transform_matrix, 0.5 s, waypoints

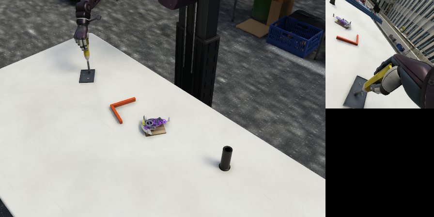R 493 -174 172, 3 12 -99, 68 73 11, 21, tips 12 12 104, 19 45 105, 5 47 105, -8 36 47, -18 35 42. Base. Camera 1091 1340 1164, -44 -61 -66, -81 58 1
matrix: -0.733 0.680 0.026 0.493 0.677 0.726 0.121 -0.174 0.064 0.106 -0.992 0.172; gripper: 0.021; thumb: 0.012 0.012 0.104; index: 0.019 0.045 0.105; middle: 0.005 0.047 0.105; ring: -0.008 0.036 0.047; little: -0.018 0.035 0.042
base: 0.000 0.000 0.000

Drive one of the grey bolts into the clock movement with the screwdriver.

matrix: -0.734 0.679 0.024 0.490 0.676 0.727 0.120 -0.182 0.064 0.105 -0.992 0.172; gripper: 0.006; thumb: 0.013 0.024 0.102; index: 0.019 0.040 0.104; middle: 0.005 0.039 0.101; little: -0.018 0.034 0.043
